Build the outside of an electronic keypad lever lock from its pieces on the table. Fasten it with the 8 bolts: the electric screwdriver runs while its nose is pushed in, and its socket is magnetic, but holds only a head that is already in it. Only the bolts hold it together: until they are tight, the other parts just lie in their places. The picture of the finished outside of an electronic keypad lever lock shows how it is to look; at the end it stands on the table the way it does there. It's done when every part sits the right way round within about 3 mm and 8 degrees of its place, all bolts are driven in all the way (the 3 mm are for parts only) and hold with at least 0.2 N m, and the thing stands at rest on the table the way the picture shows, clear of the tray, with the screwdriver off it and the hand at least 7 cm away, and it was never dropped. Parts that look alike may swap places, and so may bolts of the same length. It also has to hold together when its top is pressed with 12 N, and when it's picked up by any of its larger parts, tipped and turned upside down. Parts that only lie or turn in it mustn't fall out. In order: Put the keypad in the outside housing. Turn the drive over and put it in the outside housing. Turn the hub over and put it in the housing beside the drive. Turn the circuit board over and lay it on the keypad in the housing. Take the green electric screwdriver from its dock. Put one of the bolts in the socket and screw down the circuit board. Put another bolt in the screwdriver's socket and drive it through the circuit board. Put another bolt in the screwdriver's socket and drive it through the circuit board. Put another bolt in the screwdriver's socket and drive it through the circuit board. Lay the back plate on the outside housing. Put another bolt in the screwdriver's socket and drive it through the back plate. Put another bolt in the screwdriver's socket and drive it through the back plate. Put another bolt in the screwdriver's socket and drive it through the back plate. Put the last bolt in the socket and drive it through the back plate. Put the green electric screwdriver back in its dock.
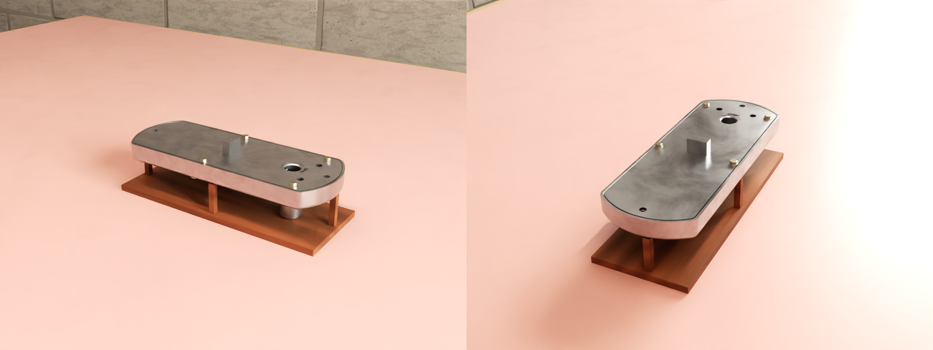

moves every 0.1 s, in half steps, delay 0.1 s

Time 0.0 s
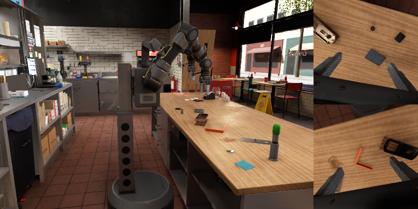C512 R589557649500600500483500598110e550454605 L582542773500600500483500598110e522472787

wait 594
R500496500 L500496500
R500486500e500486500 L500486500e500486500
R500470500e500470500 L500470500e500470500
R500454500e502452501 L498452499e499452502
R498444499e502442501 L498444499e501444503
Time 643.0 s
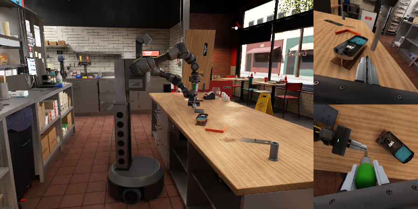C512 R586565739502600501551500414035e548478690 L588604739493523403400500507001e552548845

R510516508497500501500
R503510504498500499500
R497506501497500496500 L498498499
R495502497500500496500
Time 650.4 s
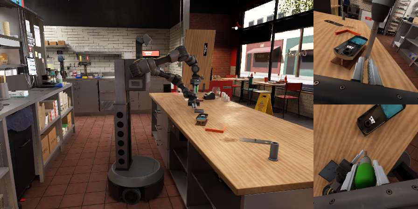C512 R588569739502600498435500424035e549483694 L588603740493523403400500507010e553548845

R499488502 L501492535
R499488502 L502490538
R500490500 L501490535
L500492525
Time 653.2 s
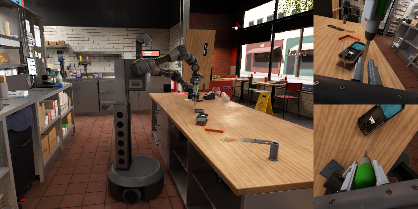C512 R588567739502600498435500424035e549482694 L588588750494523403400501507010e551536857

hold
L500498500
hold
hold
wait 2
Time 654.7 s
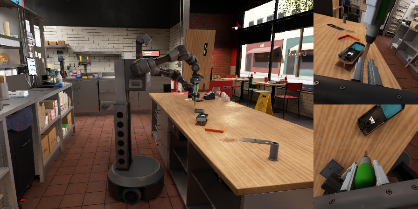C512 R588567739502600498435500424035e549482694 L589587750493523403400496506010e551535857

L505506498507494524500
L507508499510492528500
L507512499511490534500
L510512503514486537500
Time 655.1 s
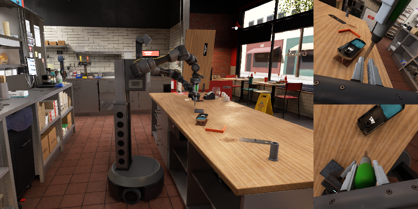C512 R588567739502600498435500424035e549482694 L590588750493527404402478501010e552534856

L510514503515484543500e507488492
L510514503516484545500
L512516502517482548500
L514516503517478553500e508488489
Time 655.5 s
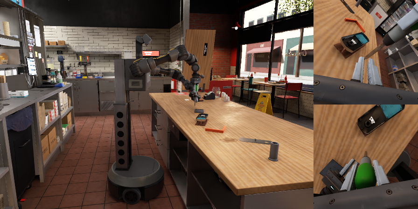C512 R588567739502600498435500424035e549482694 L592591751494535407414451487010e553532855

L515516506519474556500
L515516506520470559500
L515516506522468560500e508484486
L516518509523466563500
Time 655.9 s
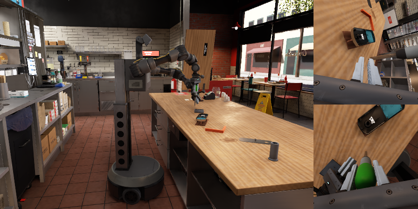C512 R588567739502600498435500424035e549482694 L595594752495544411443425466010e555531853

L518518512523462563500e510480482
L517518514523456565500
L519516515523452565500e509480484
L519514515523450565500
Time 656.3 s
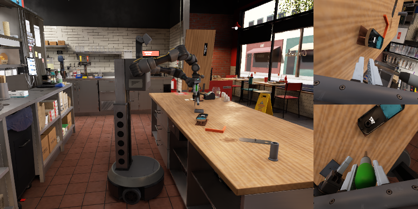C512 R588567739502600498435500424035e549481694 L599598754496556417491417445010e556528850

L518514517523446565500e510480482
L519512520524442564500
L518510521524440564500e510478482
L519508524524438561500
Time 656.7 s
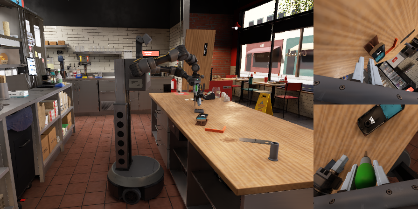C512 R588567739502600498435500424035e549482694 L602601758498567426548435440010e558525847

L518508526524434561500e508480482
L518506526523430558500e508478482
L514506528524430556500
L514504533526428553500e509476480
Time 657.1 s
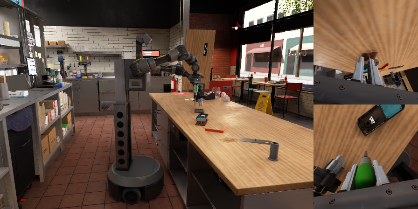C512 R588567739502600498435500424035e549482694 L606603763500577437590473466010e560521843

L512502536525426550500
L510500540527426547500e506474481
Re503490499 L508496539524426543500e507472479
L507496541524426539500
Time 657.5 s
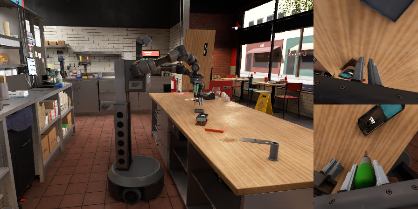C512 R588567739502600498435500424035e548482694 L608603770500587451599507513010e561517840

L507494541525424534500e505474478
L507496541524424531500
L508488539523426529500e504474480
L507490538521428523500
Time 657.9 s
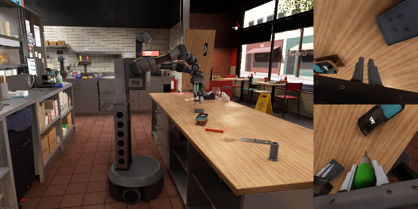C512 R588567739502600498435500424035e549480694 L610602778501594465575523562010e562512836

L506484535521432520500e502476483
L506480535518432517500
L503484536519436515500e503478481
L503482531518438512500
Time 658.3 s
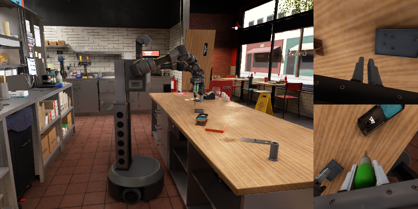C512 R588567739502600498435500424035e548482694 L611599785500598478534520592010e562508833

L503482527516444509500e502480483
L501486528515448506500
L503482527513452505500e500482488
L501486523513456505500
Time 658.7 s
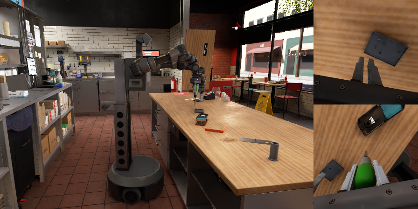C512 R588567739502600498435500424035e549481694 L612596791501599489496511599010e563505831

L501486519511462504500
L500486516509466500500
L499488515507472499500e500488496
L499490513506478501500
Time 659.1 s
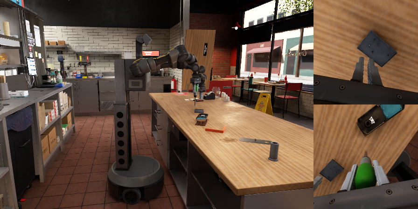C512 R588567739502600498435500424035e549481694 L612593795501600496470504595010e563503829

L500492509506484501500
L499496506504488500500
hold
L499498502500498500500
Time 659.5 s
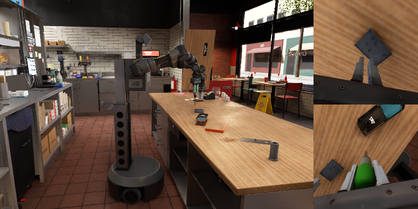C512 R588567739502600498435500424035e549481694 L612592797500600500460500592010e563502828

hold
hold
hold
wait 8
R502498492 L500504500
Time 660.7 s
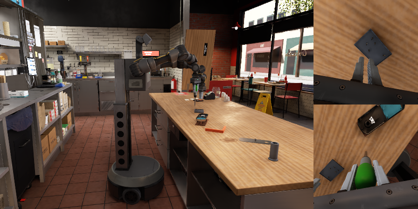C512 R588567739502600498435500424035e549481694 L612592797500600500460500592010e563502828

R505500482 L500512500
R510500465 L498528499
R515502447 L499542497
R523502426 L498556499e504548497
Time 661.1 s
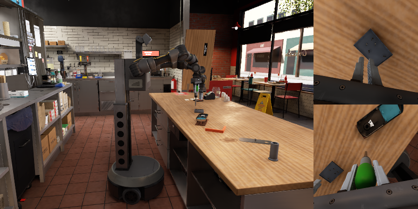C512 R590568735502600498435500424035e549481691 L612596797500600500460500592010e563503828

R529502411 L500564500
R530502404 L500570500e503566495
R531504403 L500570500
R530506404 L500566500
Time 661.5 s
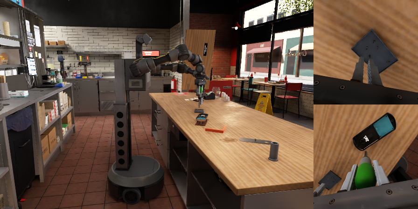C512 R595569717502600499435500424035e549482680 L612609797500600500460500591010e564514827

R530506404 L500556500
R528510412 L500540500
R526516423 L500524500e497526496
R519522444 L500512500
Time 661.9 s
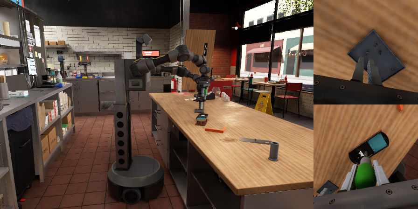C512 R601571699502600499435500424035e549483669 L613619797500600500460500591010e564523824

R514524462 L499506502
R506522481 L499502502
R502516492
R500508500
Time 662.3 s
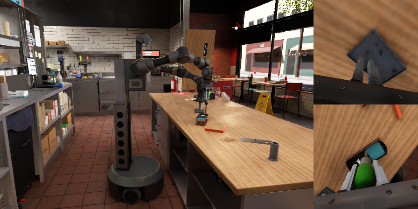C512 R604576692502600498435500424035e549487666 L613620797500600500460500591010e563525824

R499504502
hold
hold
hold
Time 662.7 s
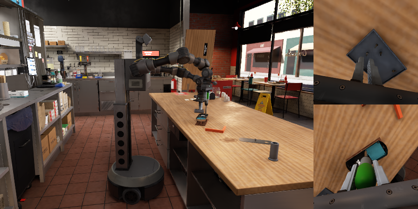C512 R604577692502600498435500424035e550488666 L612620797500600500460500591010e563525824

hold
hold
hold
hold
R498498499
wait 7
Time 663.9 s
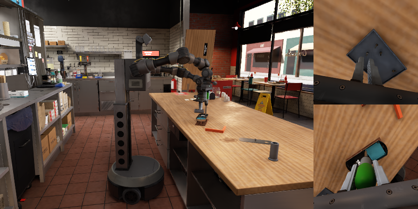C512 R604577692502600498435500424035e550488665 L612620797500600500460500591010e563525824

hold
hold
hold
hold
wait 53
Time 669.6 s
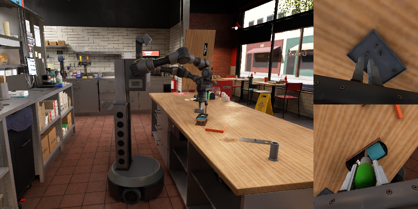C512 R604577692502600498435500424035e550488665 L612620797500600500460500591010e563525824

hold
hold
hold
hold
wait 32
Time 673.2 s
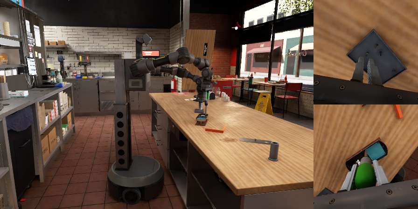C512 R604577692502600498435500424035e550488665 L612620797500600500460500591010e563525824

hold
R500498500
R500502500
R502508501
R501518503
R499522502
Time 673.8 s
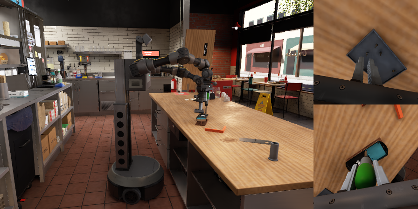C512 R604578692502600498435500424035e550489666 L612620797500600500460500591010e563525824

R499520502497500501500
R500514500
R499508502
hold
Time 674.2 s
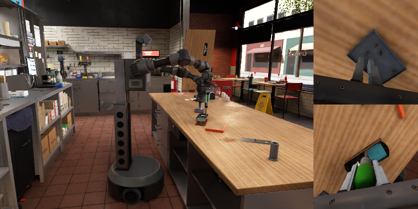C512 R604582693501600497435499424035e551491667 L612620797500600500460500591010e563525824

R498500499
R499500497503500499500
R498500499
R496500503
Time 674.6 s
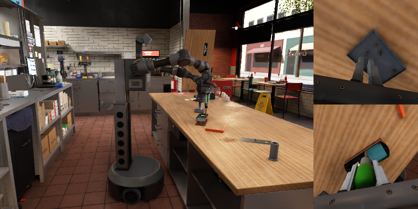C512 R604583692502600498435500424035e551492666 L612620797500600500460500591010e563525824

R496502500
R496504498
R499506497
R500510500
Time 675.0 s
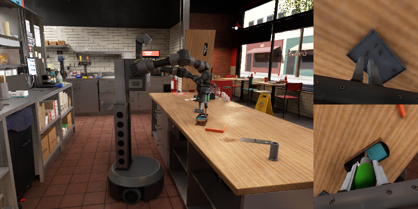C512 R603583692502600499435500424035e551492665 L612620797500600500460500591010e563525824

R503510499
R504508500
R502506501
R499508502
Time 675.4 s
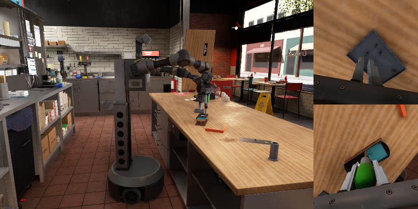C512 R604583692502600499435500424035e551492666 L612620797500600500460500591010e563525824

R496508500
R495506497
R498506495
R503506495
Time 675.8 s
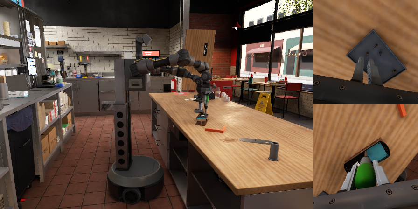C512 R603583692502600498435500424035e551492665 L612620797500600500460500591010e563525824

R505508498
R505502503 L500500500
R501502503
hold
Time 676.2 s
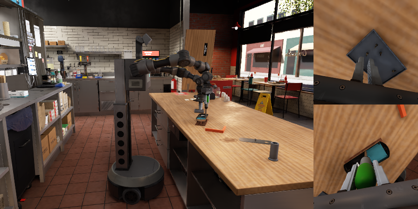C512 R604584692502600498435500424035e551493666 L612620797500600500460500592010e563525824

hold
hold
hold
hold
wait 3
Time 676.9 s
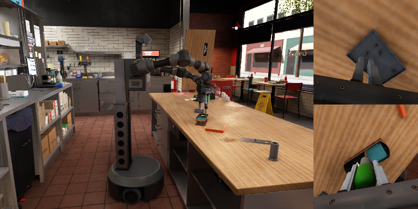C512 R604584692502600498435500424035e551493666 L612620797500600500460500591010e563525824

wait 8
R499502502
R499500502
R499500502501500498500
R497498501
hold
hold
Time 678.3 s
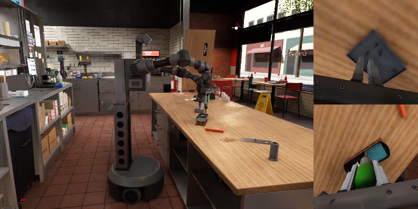C512 R603584692502600498435500424035e551493665 L612620797500600500460500591010e563525824

R502498501
R502500501
R504500500
R504500502500500500500
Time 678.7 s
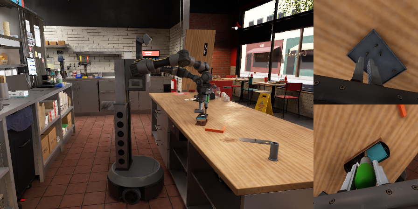C512 R604584692502600498435500424035e551493665 L612620797500600500460500591010e563525824

R501500503
R496500503
R496500500
R496500498
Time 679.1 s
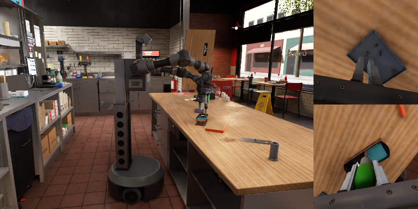C512 R604584692502600498435499424035e551493666 L612620797500600500460500591010e563525824

R500500496
R504500497
R504500500
hold
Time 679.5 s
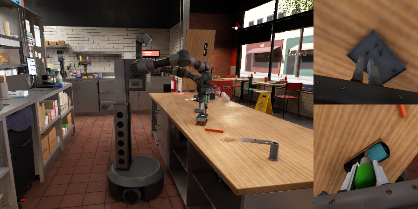C512 R604584692502600499435500424035e551493665 L612620797500600500460500591010e563525824

R499500502
hold
hold
hold
